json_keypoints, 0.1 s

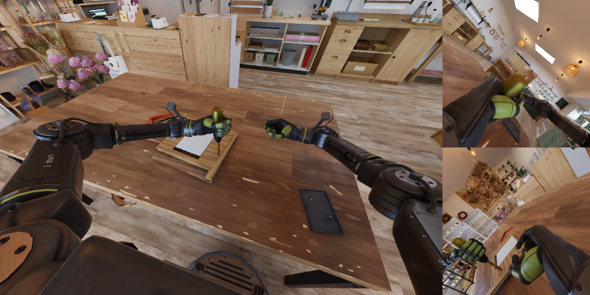R 597 -12 135, -51 85 -12, 85 52 1, 5, tips 17 32 106, 18 61 108, 6 43 74, -10 41 66, -22 39 59. L 467 103 217, -48 -87 8, -87 46 -18, 0, tips 36 -65 102, 19 -35 72, 6 -33 72, -9 -29 69, -21 -28 67. Base. Head 17 47. Camera 100 24 536, 65 20 -73, 29 -96 0
{"right": {"points": [659.0, -113.9, 149.8, 586.6, -18.6, 135.1, 607.9, -5.6, 135.3], "thumb": [17.2, 32.3, 106.3], "index": [18.3, 61.3, 108.0], "middle": [6.3, 43.2, 73.7], "ring": [-9.8, 40.6, 66.3], "little": [-21.6, 38.7, 59.2]}, "left": {"points": [525.0, 208.1, 207.6, 458.7, 107.9, 215.3, 476.1, 98.7, 218.8], "thumb": [36.3, -65.4, 101.7], "index": [19.5, -34.8, 72.2], "middle": [5.5, -33.3, 72.1], "ring": [-8.9, -28.6, 69.0], "little": [-20.5, -27.8, 67.3]}, "base": [0.0, 0.0, 0.000], "head": [0.294, 0.816]}

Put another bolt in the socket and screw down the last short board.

{"right": {"points": [658.9, -114.0, 149.9, 586.4, -18.6, 135.2, 607.7, -5.6, 135.4], "thumb": [17.3, 32.1, 106.3], "index": [18.2, 61.3, 107.9], "middle": [6.3, 43.2, 73.8], "ring": [-9.8, 40.7, 66.4], "little": [-21.5, 38.7, 59.2]}, "left": {"points": [524.5, 207.5, 207.2, 458.0, 107.4, 213.9, 475.7, 97.9, 217.5], "thumb": [33.5, -72.5, 98.3], "index": [20.7, -42.8, 54.2], "middle": [5.3, -43.9, 53.8], "ring": [-9.9, -41.7, 49.0], "little": [-21.6, -38.7, 48.2]}, "base": [0.1, -0.1, 0.000], "head": [0.292, 0.816]}
